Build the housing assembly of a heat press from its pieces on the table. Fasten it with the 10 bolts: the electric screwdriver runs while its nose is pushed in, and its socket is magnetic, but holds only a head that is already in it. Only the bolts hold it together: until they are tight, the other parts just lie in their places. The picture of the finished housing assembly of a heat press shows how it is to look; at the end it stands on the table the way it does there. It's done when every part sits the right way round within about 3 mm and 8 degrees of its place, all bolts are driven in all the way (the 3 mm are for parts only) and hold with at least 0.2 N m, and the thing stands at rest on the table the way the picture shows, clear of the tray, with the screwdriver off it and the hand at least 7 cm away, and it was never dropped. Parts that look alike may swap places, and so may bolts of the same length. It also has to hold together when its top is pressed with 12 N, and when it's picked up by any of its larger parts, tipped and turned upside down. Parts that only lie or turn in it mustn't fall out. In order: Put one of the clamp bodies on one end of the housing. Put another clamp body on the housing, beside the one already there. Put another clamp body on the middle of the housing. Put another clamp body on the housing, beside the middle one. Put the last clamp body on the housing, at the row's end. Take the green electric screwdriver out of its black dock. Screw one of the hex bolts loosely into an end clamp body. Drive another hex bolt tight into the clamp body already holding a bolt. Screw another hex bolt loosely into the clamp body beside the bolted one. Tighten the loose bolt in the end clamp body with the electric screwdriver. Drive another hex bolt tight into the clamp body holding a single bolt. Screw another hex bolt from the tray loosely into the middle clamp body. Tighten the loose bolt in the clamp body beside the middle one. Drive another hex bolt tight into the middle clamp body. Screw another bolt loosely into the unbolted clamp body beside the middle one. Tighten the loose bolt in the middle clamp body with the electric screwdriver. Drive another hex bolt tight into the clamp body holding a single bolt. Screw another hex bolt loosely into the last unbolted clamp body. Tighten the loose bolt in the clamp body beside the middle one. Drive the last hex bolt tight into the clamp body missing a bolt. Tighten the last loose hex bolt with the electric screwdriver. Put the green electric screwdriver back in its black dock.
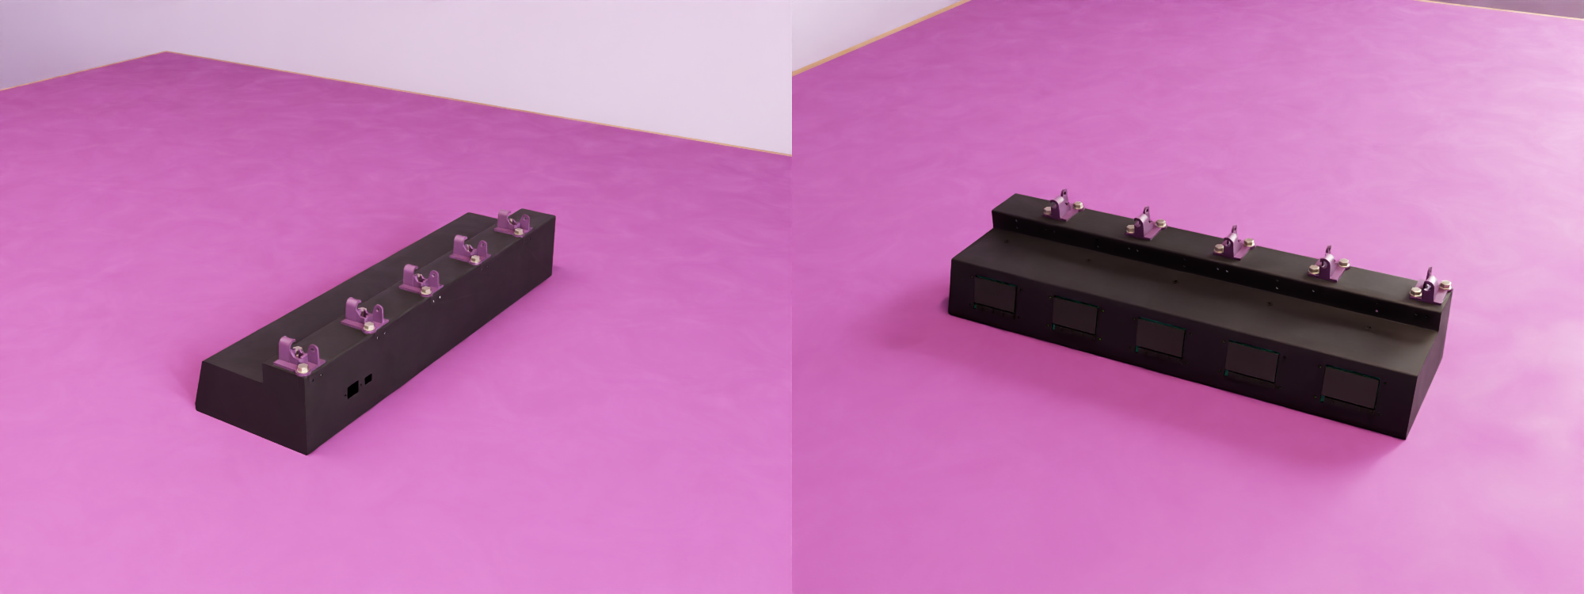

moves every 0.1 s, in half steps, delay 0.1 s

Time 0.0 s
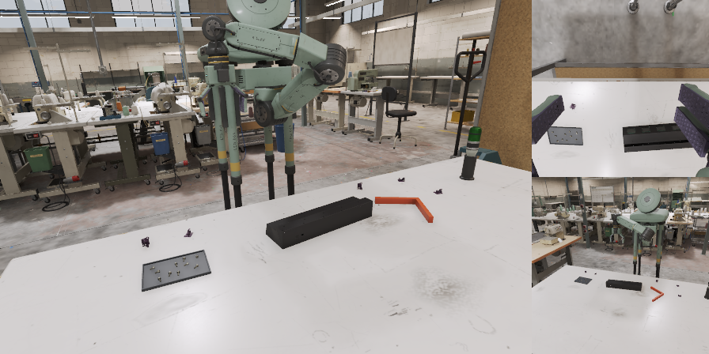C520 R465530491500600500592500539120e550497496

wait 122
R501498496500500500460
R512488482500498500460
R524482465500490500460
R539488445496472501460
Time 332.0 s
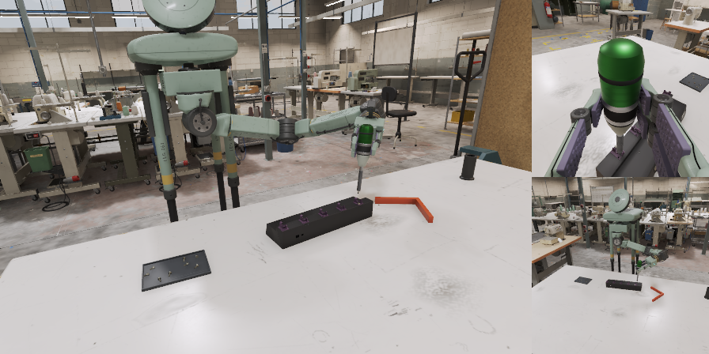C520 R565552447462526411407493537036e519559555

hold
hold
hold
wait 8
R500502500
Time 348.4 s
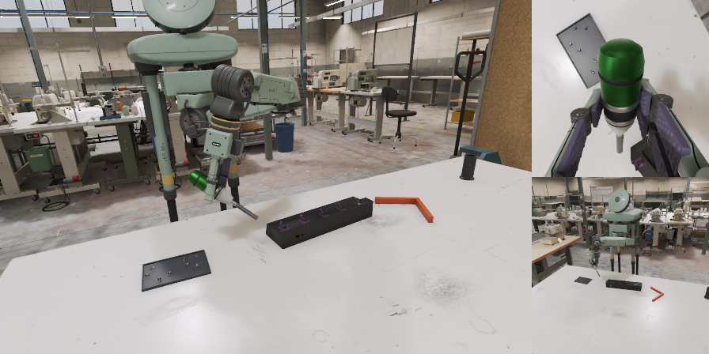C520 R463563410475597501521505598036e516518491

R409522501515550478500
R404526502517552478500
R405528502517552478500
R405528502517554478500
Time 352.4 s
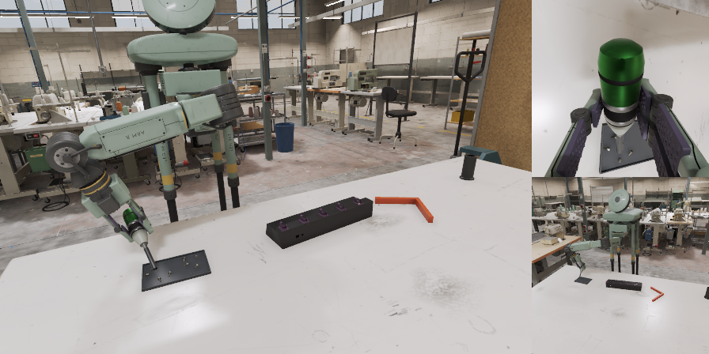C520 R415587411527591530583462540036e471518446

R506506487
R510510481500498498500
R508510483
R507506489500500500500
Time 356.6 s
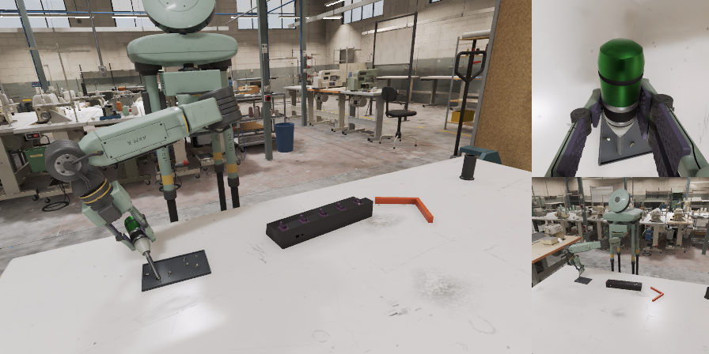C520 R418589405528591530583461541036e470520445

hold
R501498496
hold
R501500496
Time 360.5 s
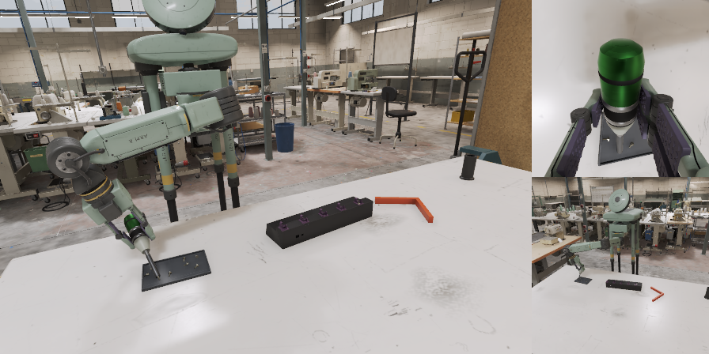C520 R418589406526592530583462542036e471520445

hold
hold
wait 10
R506492501
R521480505498498500500
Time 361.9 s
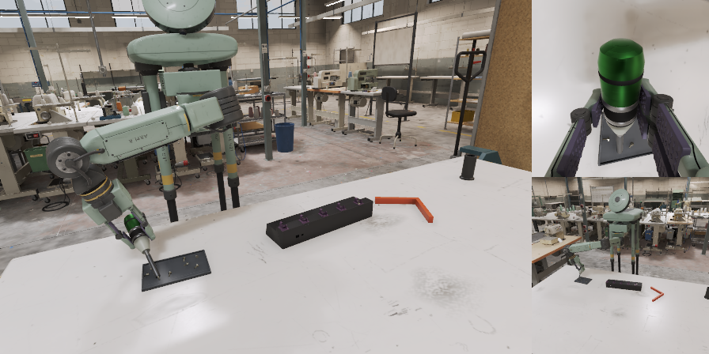C520 R418589406526592530583462542036e471520445

R541468509490490501500
R562464512474474503500
R578464514462460505500
R591464519459452509500
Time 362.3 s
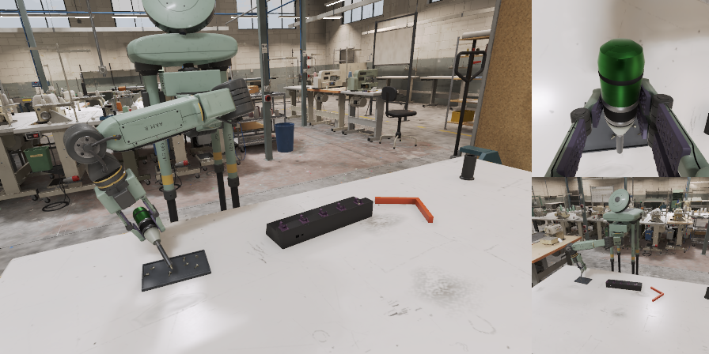C520 R426583408523594524579468552036e481514452

R591468519461452513500e610486607
R591470519462450515500e605506612
R591470517464452517500
R593470518466452518500
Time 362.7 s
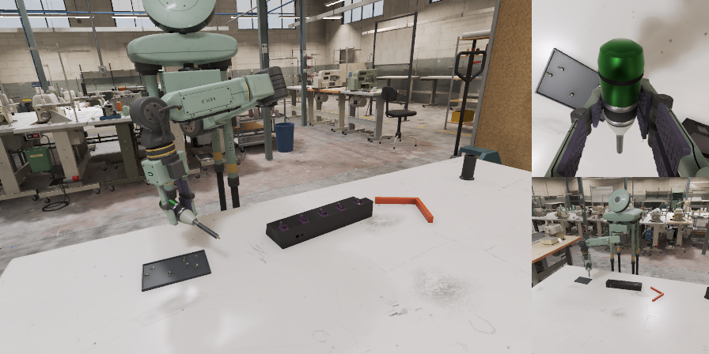C520 R446576412510599499555495584036e505510475

R595470518469452522500
R597468518469454526500
R597468520471456528500
R597470520472456530500
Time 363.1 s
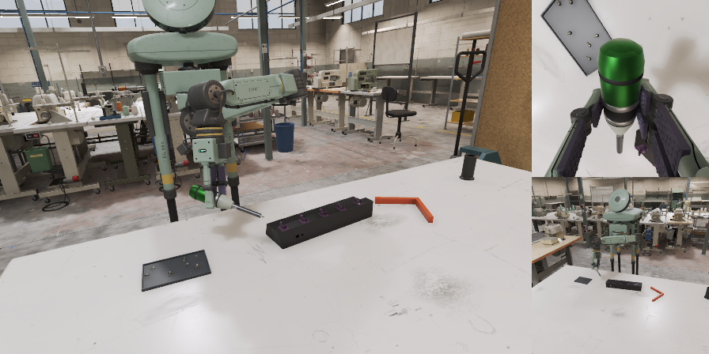C520 R467570415498597475520525595036e520513505

R595472516474458532500
R599474514476458535500
R597476516477460539500
R597474518477460541500
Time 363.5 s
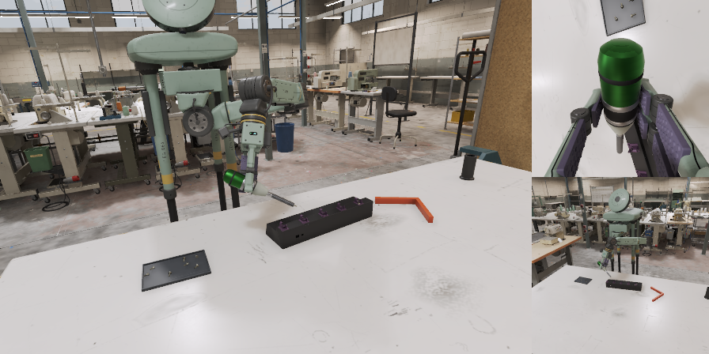C520 R488564419486588454480544588036e525526532

R593474518477462543500
R593474518480464545500
R597474518480466549500
R595476518480468551500
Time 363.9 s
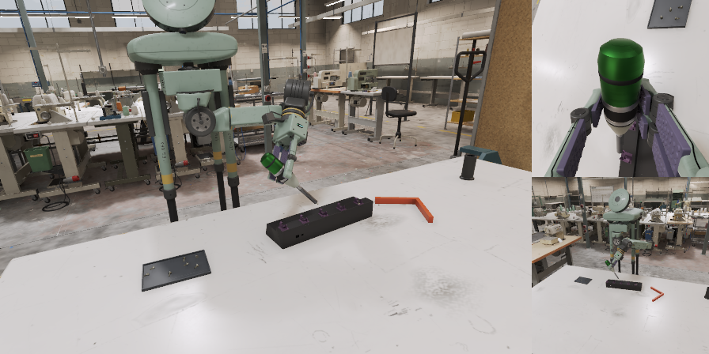C520 R510558423476571434441543568036e523543550

R595478518483470553500
R597478518483474555500
R587480515485478552500
R574486515486482550500
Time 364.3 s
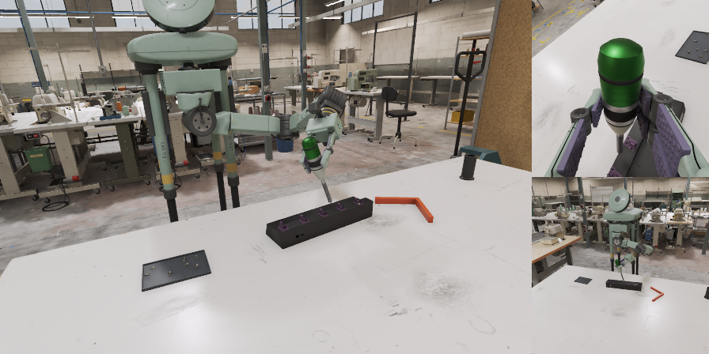C520 R531553427467549419415521547036e520557555

R558492511489486540500
R543498509
R527502507499498504500
R512500502
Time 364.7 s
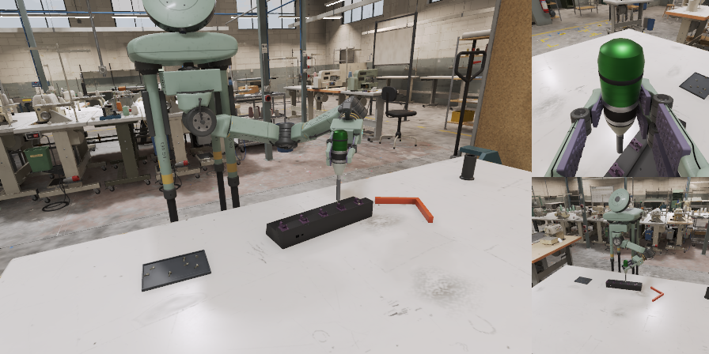C520 R545552430464532412407499538036e519564553

hold
hold
hold
hold
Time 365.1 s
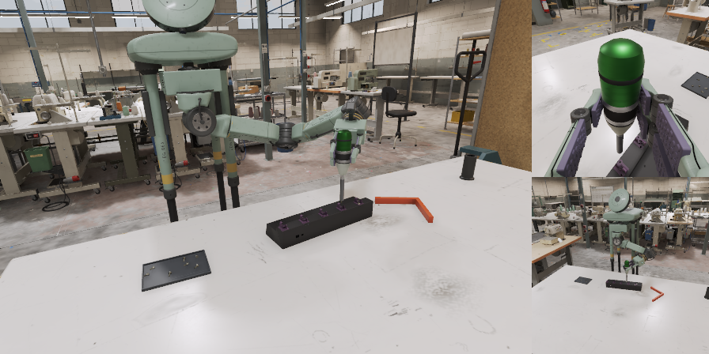C520 R547552430464532412407498537036e519564553

hold
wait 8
R500498502
R501500504
R501504506
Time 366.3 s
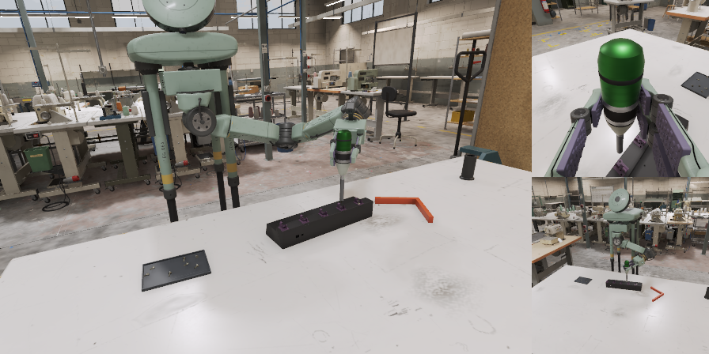C520 R547552431464532412407499537036e519564553

R501508506
R501510506
R501510506
R501510504
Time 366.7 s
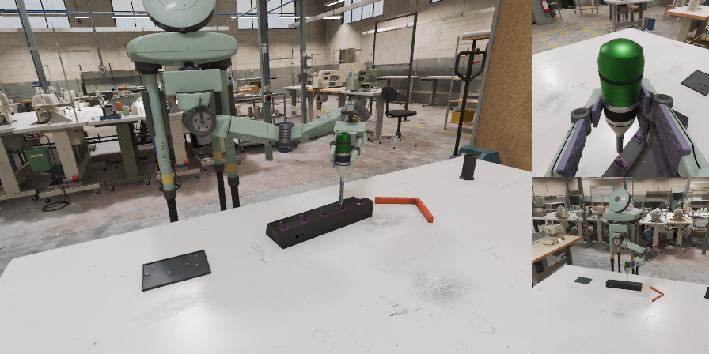C520 R547554432464532412407499537036e518565554

R500510502
R500510502
R500508502
R500506502
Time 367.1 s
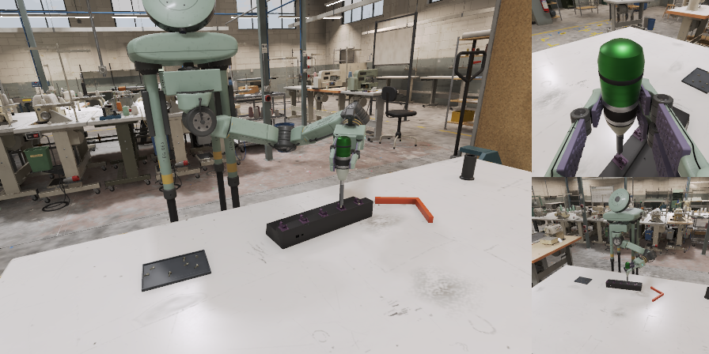C520 R547557432464532412407499537036e517567554

R500504500
R500502500
R500502500
R500502500
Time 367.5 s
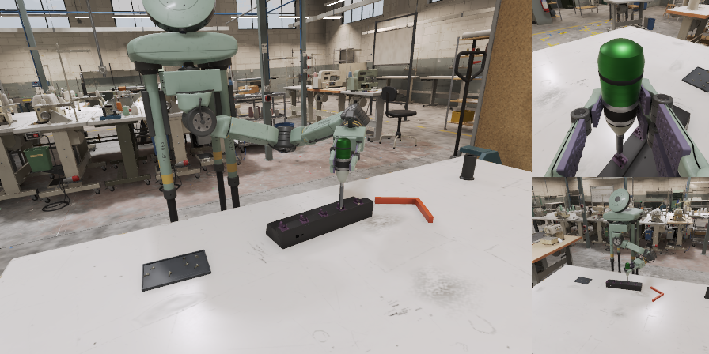C520 R547558432464532412407499537036e517568554

R500502502
R500502502
R500502502
R500502500
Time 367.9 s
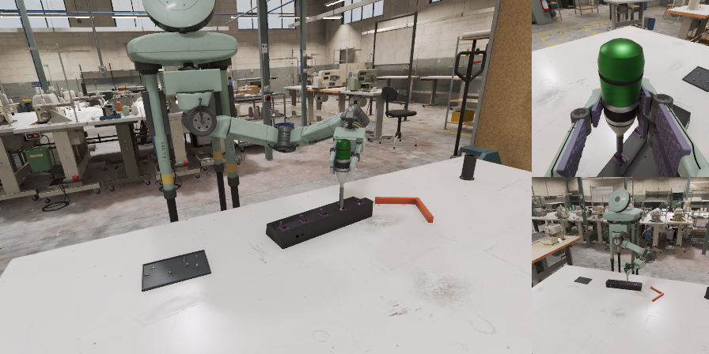C520 R547558432464532412407499537036e517568554

R500500500
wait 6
R498502500
R498500498
hold
hold
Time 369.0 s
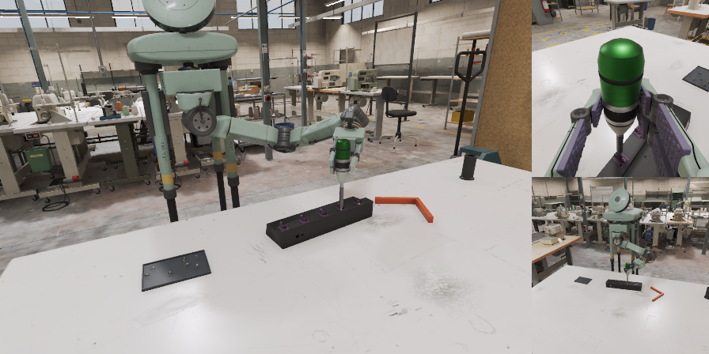C520 R547558432464532412407499537036e517568554

hold
R500494502
R500496502
R500498502
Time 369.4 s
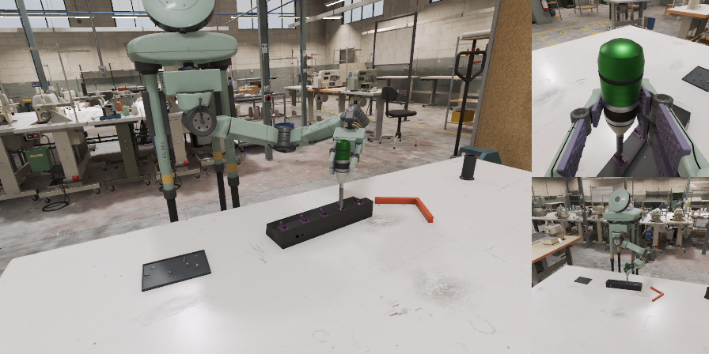C520 R547558432464532412407498537036e517568554

R500500502
R498500502
R498500500
R498500498
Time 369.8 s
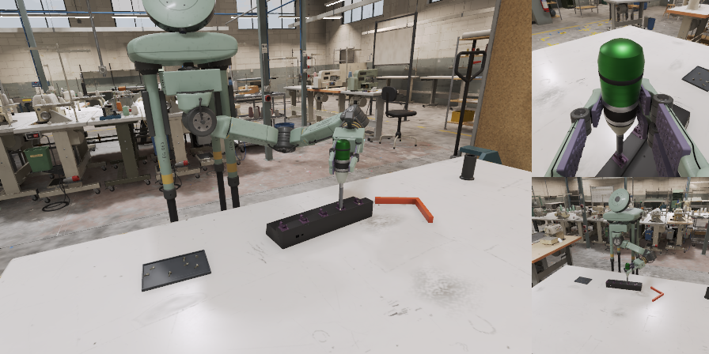C520 R547558433464532412407499537036e517568555

hold
R500502498
R502500498
hold
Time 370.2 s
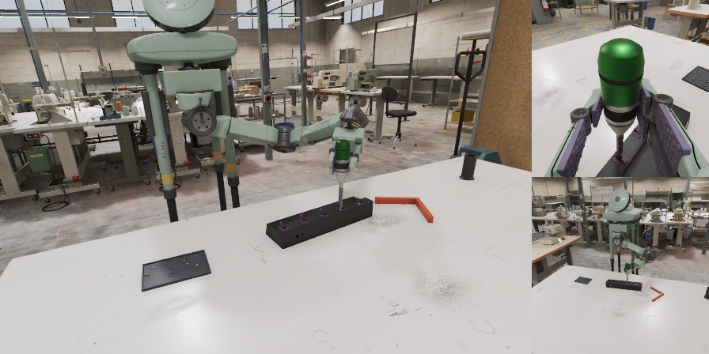C520 R547559432464532412407498537036e517568554

R504500499
R502500502
R501498504
hold
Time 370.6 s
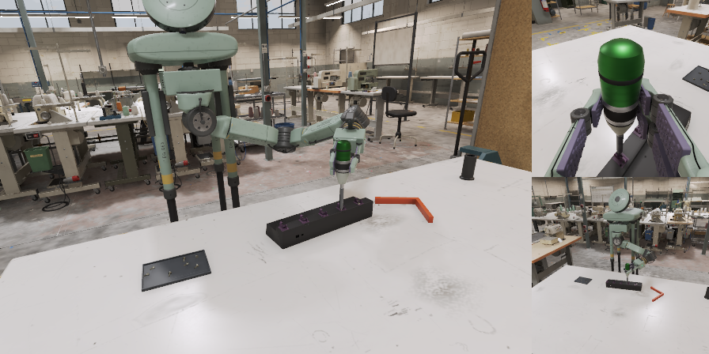C520 R547559432464532412407498538036e517568554

R498498502
hold
R496500501
R498502498
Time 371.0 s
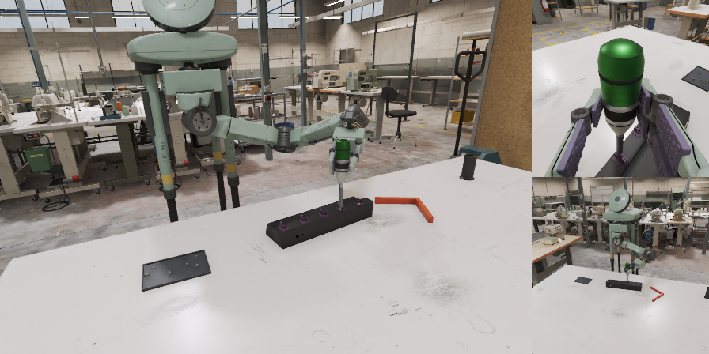C520 R547558433464532412407499537036e517569555

hold
R502500498
hold
R504500499
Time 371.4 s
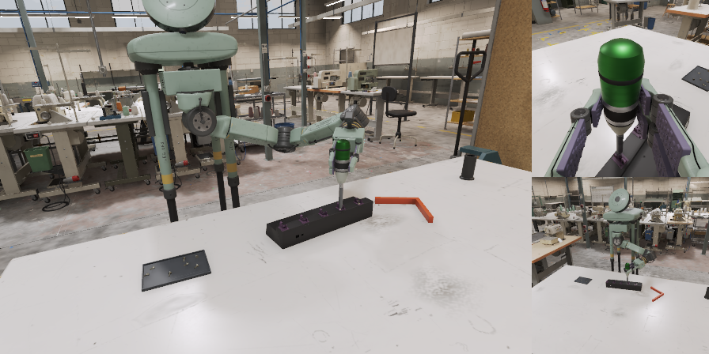C520 R547559432464532413407498538036e517568554

hold
hold
R500496500
hold
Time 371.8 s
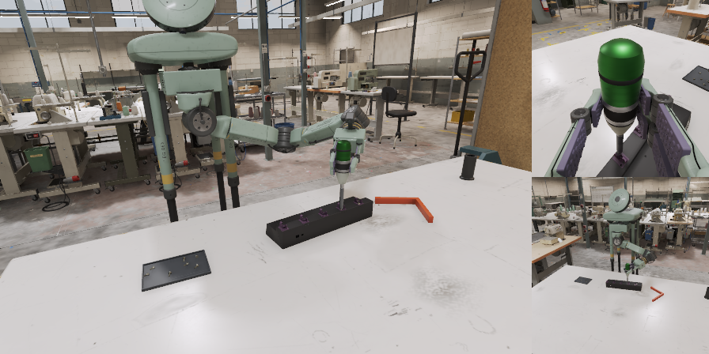C520 R547559432464532412407498538036e517569554

hold
Re492544471
R500498500
hold
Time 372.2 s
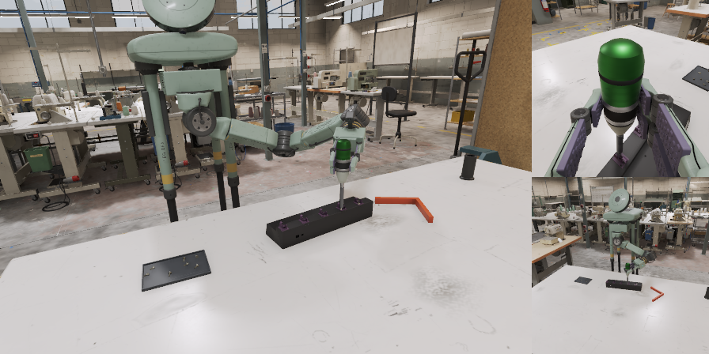C520 R547559432464532412407499538036e516572552

R502498500
R500500498
hold
R498500500
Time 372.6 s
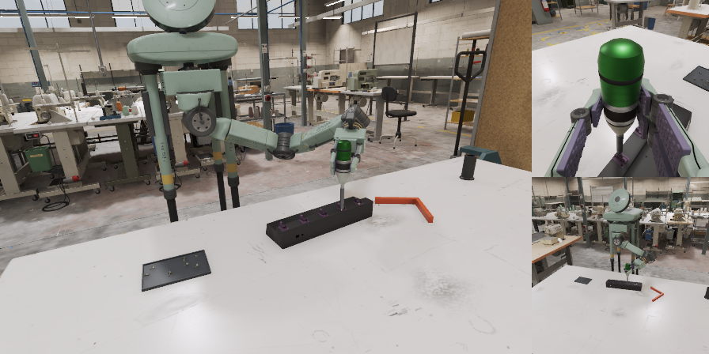C520 R547559432464532412407499537036e516574550

R498500502
R499500504
R501500504
R502500502
